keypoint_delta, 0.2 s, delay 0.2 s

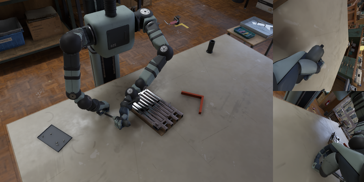R -174 941 751, 5 100 -4, 67 0 74, 0, tips 15 33 90, 16 44 91, 6 37 53, -9 35 48. L -97 872 614, -62 -21 -76, -21 -89 41, 0, tips 31 -55 85, 16 -28 62, 4 -27 61, -7 -24 58. Base. Camera 939, 1 71 70, 100 -1 0

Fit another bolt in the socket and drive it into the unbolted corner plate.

R500500500t499504498i501496498m500500500r500500500 L491503508499501501499501501t497494497i502491482m500490487r499489485 B500500500
